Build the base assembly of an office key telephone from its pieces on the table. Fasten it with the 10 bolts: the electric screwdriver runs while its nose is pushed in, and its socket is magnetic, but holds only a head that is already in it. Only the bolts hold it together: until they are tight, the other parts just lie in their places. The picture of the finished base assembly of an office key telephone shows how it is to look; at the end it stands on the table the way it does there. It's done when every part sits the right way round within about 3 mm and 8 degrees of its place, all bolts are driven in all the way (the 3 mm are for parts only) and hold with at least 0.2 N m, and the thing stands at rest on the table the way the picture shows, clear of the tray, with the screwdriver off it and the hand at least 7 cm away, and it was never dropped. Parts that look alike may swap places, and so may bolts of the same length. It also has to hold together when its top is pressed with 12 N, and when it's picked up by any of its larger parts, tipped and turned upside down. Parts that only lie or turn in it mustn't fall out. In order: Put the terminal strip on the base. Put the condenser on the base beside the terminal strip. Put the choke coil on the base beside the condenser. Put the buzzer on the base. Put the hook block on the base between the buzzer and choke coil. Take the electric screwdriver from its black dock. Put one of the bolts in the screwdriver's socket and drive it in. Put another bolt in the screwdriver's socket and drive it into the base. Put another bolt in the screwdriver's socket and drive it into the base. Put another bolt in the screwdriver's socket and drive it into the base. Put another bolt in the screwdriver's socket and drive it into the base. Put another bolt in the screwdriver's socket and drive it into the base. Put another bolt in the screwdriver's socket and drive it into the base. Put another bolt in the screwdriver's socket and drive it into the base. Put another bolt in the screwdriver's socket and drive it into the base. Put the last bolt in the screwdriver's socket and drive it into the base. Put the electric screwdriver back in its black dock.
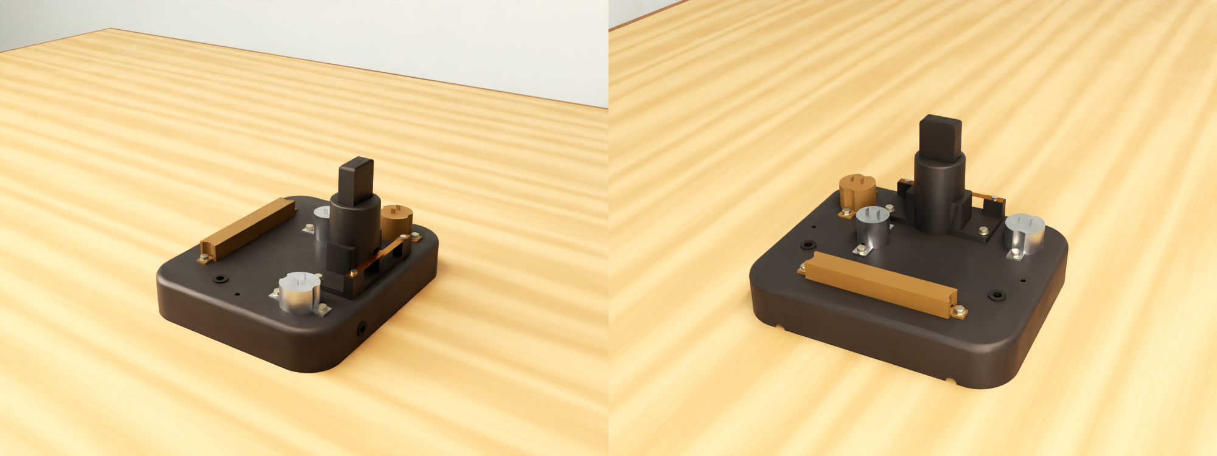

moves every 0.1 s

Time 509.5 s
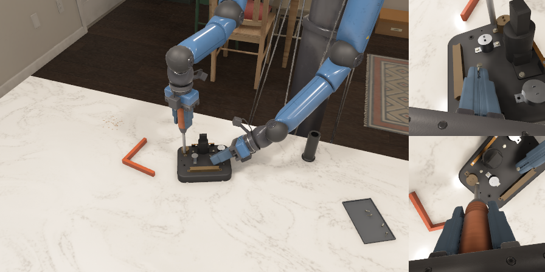C542 R486684468500600499583500444032e524625539 L509716458415552493518542589001e614639498

R503495500 L506481484496495503500
R505491499498500500500 L511481473494492506500
R511487495493500499500 L515482463492490509500
R519484491488500498500 L518485457490489510500
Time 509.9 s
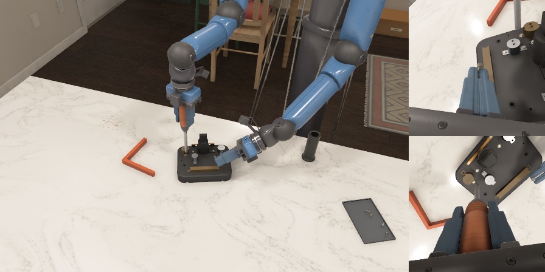C542 R487682468500600497583498444032e525626541 L512709449413545483508548587001e617639500

R529482486482500498500 L517490458491489509500
R537480481477500497500 L514492462492489509500
R541480479474500496500 L511494472494492507500
R541482480474500496500 L508495482496495505500
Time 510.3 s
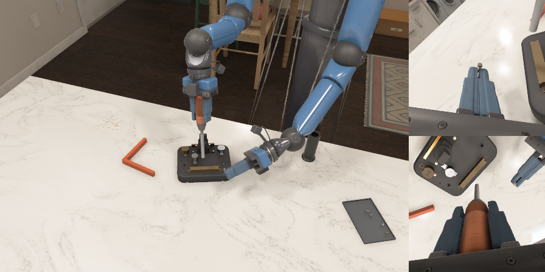C542 R503673459504593463582476449032e533633552 L519704430412529463486559580001e615639498

R534487482478500497500 L504496491
R526492485484500497500 L501499498499499500500
R515497489490500498500
R506501493
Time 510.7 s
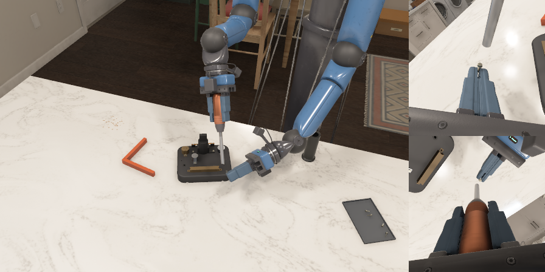C542 R514669453507581441581461457032e538636560 L520703428412526460483560578001e615639497

hold
R500500500499500500500
hold
hold
